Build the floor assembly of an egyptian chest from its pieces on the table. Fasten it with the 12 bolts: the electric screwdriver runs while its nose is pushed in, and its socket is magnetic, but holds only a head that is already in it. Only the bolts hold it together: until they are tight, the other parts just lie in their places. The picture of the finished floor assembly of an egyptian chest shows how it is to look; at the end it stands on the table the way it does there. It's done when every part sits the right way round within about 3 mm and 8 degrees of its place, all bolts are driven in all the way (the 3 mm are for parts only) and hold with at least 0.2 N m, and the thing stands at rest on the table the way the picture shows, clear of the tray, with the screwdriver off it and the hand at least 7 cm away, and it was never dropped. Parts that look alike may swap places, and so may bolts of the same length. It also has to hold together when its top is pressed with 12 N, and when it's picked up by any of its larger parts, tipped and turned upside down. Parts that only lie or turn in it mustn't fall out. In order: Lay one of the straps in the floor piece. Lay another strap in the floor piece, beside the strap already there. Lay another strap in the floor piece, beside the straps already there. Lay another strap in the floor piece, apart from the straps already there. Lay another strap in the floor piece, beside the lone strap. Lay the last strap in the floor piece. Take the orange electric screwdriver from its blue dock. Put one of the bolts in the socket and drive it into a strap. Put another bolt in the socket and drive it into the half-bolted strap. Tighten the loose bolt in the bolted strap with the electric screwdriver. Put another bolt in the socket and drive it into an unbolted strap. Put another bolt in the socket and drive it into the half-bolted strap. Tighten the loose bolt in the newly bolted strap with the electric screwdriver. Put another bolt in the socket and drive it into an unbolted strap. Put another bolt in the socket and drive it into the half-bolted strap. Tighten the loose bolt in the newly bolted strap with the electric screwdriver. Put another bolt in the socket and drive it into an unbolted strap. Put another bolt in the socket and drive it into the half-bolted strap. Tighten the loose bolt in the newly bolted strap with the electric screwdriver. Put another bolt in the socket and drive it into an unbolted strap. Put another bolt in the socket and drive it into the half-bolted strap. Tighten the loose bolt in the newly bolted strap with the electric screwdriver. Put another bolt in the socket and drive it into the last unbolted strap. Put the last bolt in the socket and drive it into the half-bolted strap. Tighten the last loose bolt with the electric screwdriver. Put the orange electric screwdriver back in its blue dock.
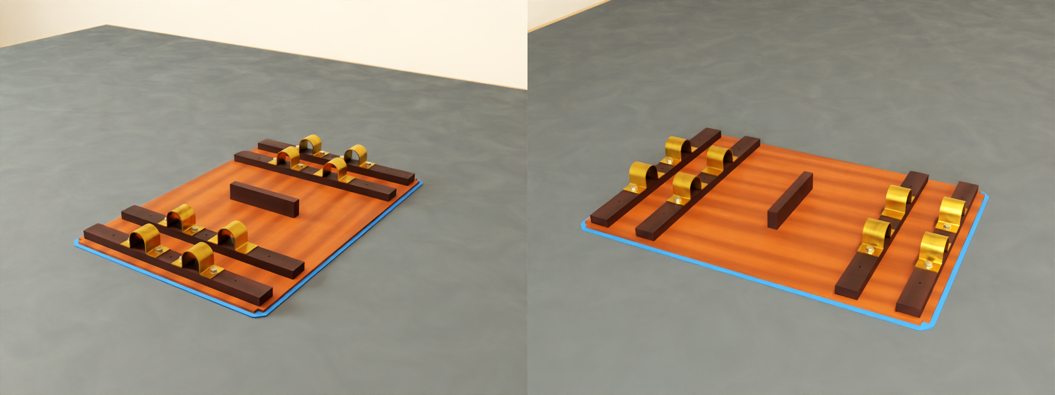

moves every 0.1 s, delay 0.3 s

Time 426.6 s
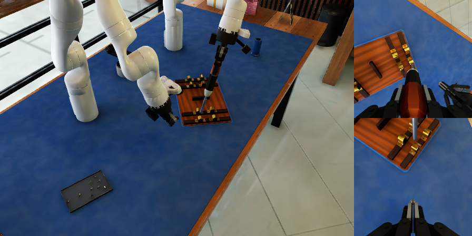C544 R493683440524594523567500426002e436542442 L533654478478593470482466408030e532547572

L482505493503499491500
L488509496502499494500
L492509498501500496500
L496506500500500498500
L499504500
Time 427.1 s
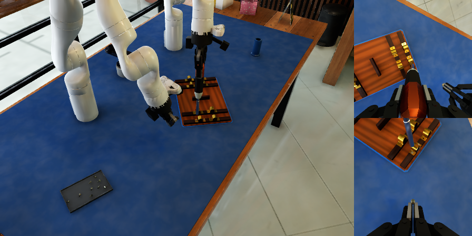C544 R493683440524594523567500426002e436542442 L520654474500597477477478405030e513545565

hold
hold
hold
hold
hold
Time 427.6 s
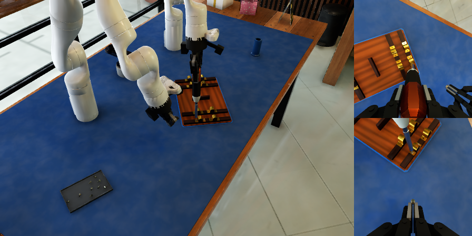C544 R493683440524594522567500426002e436542442 L518658474504598478477480405030e511546562

L500499500
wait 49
L500500500
L500501500
L501504500
L501506500
L500506500
L500505500
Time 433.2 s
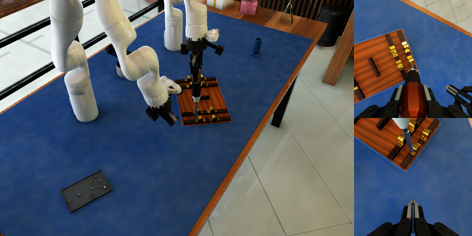C544 R493683440524594522567500426002e436542442 L518658474504598478477480405030e511546562

L500503500
L500502501
L500501501
L500501499
L500501497
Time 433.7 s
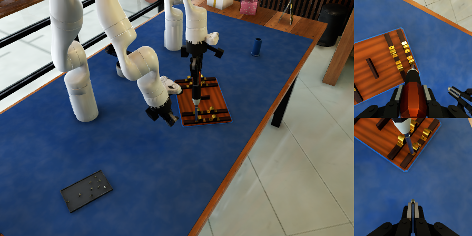C544 R493683440524594522567500426002e436542442 L518661473504597478477479405030e511547561

L500501494502500500500
L501500490505500500500
L502498485508500501500
L503498483509500501500
L503499482510500501500
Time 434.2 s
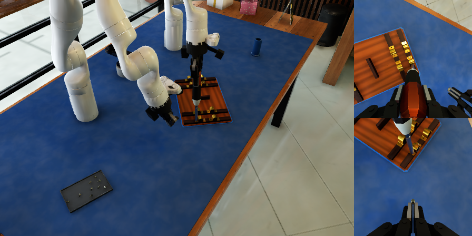C544 R493683440524594522567500426002e436542442 L518661472503598481477482404030e512548560

L502500485509500501500
L502502493
L501503499
L500505501
L500506500
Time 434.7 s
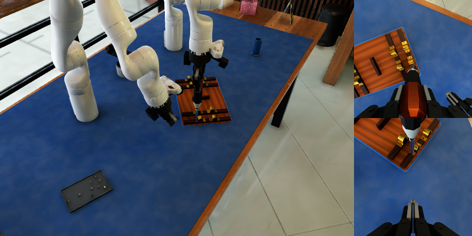C544 R493683440524594522567500426002e436542442 L519660464501600499477499403030e514562542

L500507500
L500507499
hold
hold
hold
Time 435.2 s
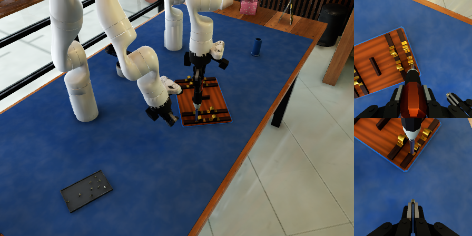C544 R493683440524594522567500426002e436542442 L519661464500600499477499403030e514563542

hold
hold
L500505500
hold
hold
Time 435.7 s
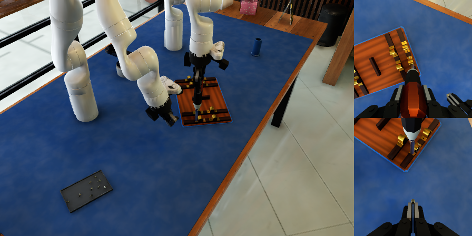C544 R493683440524594522567500426002e436542442 L519661464501600499477499403030e514563541

hold
hold
hold
hold
hold
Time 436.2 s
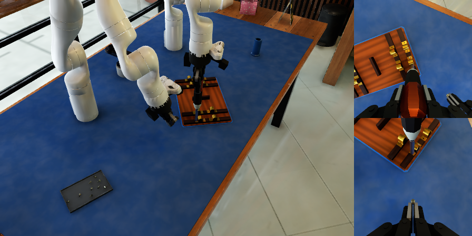C544 R493683440524594522567500426002e436542442 L519662464501600499477499403030e514563541

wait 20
L500503500
L499500501
L497500503498500498500e492493505
L495501506496500496500
L491501510493500494500
L488502514491500491500
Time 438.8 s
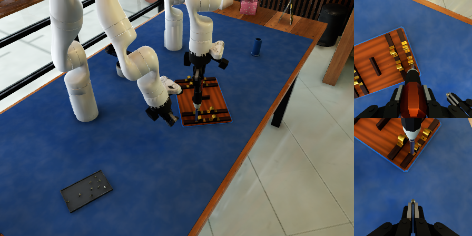C544 R493683440524594522567500426002e436542442 L519661464501600498477499403030e514563542

L485504517489500490500e480474531
L484506517489501489500
L485507517489501490500
L486508516490500491500e466488520
L487509514491500492500e460492517
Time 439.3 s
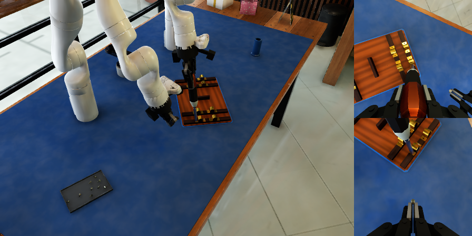C544 R493683440524594523567500426002e436542442 L512662471517597482477486404030e504550554

L488509513492500493500
L489508511493500493500e459501510
L490509511493500494500
L491508509494500495500e460506508
L492507507495500496500
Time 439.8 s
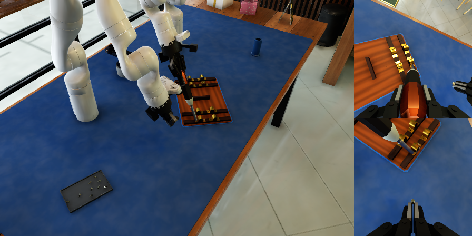C544 R493683440524594523567500426002e436542442 L505666480535586463472472408030e483543566

L494502504498500498500
L496496502
L498493501501500501500
L499492501
L499495501
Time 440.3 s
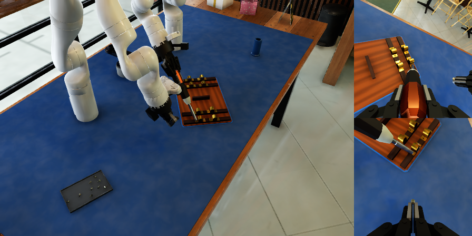C544 R493683440524594523567500426002e436542442 L501669484542578454469465412030e461546572

L499496500
hold
hold
hold
hold
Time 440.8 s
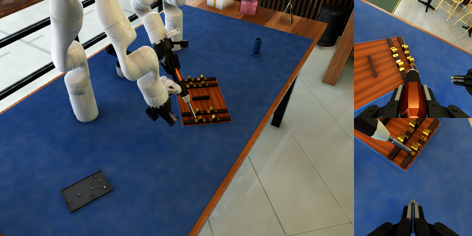C544 R493683440524594522567500426002e436542442 L500667485541579455469465411030e464544573

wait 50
L500498500
L500496501
L500492501
L500488501499500501500
L502484501498500504500
L504481500497499507500
L507479499497499510500
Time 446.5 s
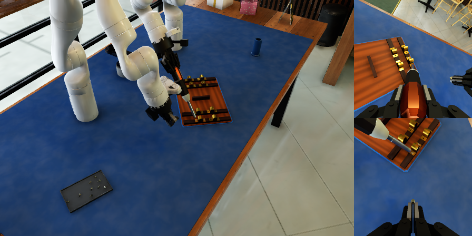C544 R493683440524594522567500426002e436542442 L500665485541579455469465412030e465544574

L508480498497499513500
L511481497496498514500
L510484496496498514500
L509486496497499513500
L509488495497499513500
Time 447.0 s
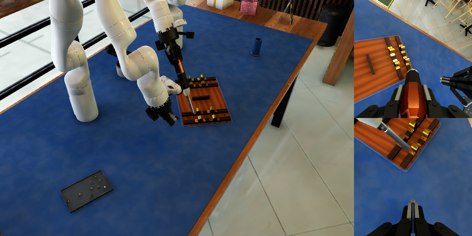C544 R493683440524594522567500426002e436542442 L503656485530582452476457413030e479537582

L509488495497499512500
L509490495498499512500
L509490494498499512500
L510492494499498513500
L511492493499498514500
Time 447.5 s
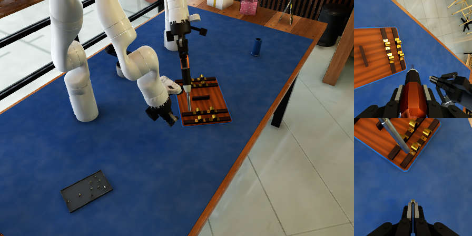C544 R493683440524594522567500426002e436542442 L508650483512584448490449415030e496535587

L512494492499498515500
L513494490499498517500
L514495488500498520500
L516497486501498523500
L516501484502498525500e548521477
